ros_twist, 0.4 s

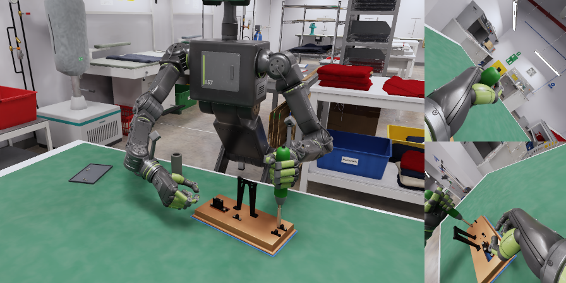R 553 167 88, -51 78 -37, 86 50 -13, 4, tips 17 33 106, 18 61 108, 7 43 74, -10 40 66, -21 39 60. L 569 346 216, 85 -52 5, -51 -85 -12, 0, tips 35 -63 103, 20 -36 70, 5 -34 70, -9 -31 65, -22 -29 63. Base. Camera 1270 568 562, -83 -42 -36, -46 89 1

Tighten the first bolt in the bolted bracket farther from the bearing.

right_twist: {linear: {x: 0.001, y: 0.001, z: -0.001}, angular: {x: 0.00, y: 0.00, z: 0.00}}
right_gripper: {position: 0.005}
right_thumb: {thumb_x: 0.000, thumb_y: 0.000, thumb_z: 0.000}
right_index: {index_x: 0.000, index_y: 0.000, index_z: 0.000}
right_middle: {middle_x: 0.000, middle_y: 0.000, middle_z: 0.000}
right_ring: {ring_x: 0.000, ring_y: 0.000, ring_z: 0.000}
right_little: {little_x: 0.000, little_y: 0.000, little_z: 0.000}
left_twist: {linear: {x: -0.005, y: 0.002, z: 0.016}, angular: {x: 0.00, y: 0.00, z: 0.00}}
left_gripper: {position: 0.000}
left_thumb: {thumb_x: 0.000, thumb_y: 0.000, thumb_z: 0.000}
left_index: {index_x: 0.000, index_y: 0.000, index_z: 0.000}
left_middle: {middle_x: 0.000, middle_y: 0.000, middle_z: 0.000}
left_ring: {ring_x: 0.000, ring_y: 0.000, ring_z: 0.000}
left_little: {little_x: 0.000, little_y: 0.000, little_z: 0.000}
cmd_vel: {linear: {x: 0.000, y: 0.000}, angular: {z: 0.000}}
